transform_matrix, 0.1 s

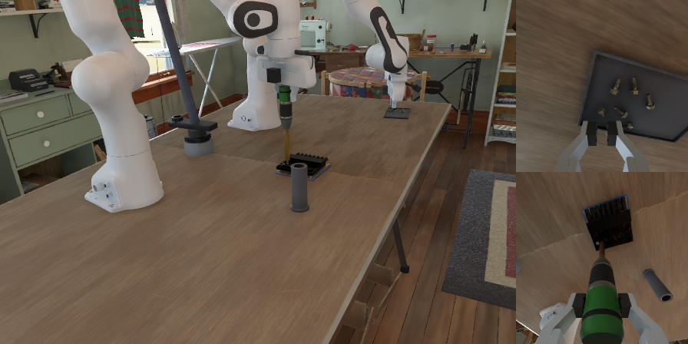R 366 -43 991, 0 0 -100, 94 -35 0, 35. L 496 727 789, 0 0 -100, 38 -93 0, 11. Camera 875 -1063 1251, -47 79 -39, 87 49 -6
right matrix: 0.346 0.938 0.000 0.366 0.938 -0.346 0.003 -0.043 0.003 -0.001 -1.000 0.991; gripper: 0.035
left matrix: 0.926 0.378 -0.004 0.496 0.378 -0.926 -0.002 0.727 -0.005 0.000 -1.000 0.789; gripper: 0.011

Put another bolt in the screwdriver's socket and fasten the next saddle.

right matrix: 0.345 0.939 -0.001 0.366 0.939 -0.345 0.004 -0.043 0.003 -0.002 -1.000 0.992; gripper: 0.025
left matrix: 0.926 0.378 -0.005 0.495 0.378 -0.926 -0.002 0.728 -0.005 0.000 -1.000 0.789
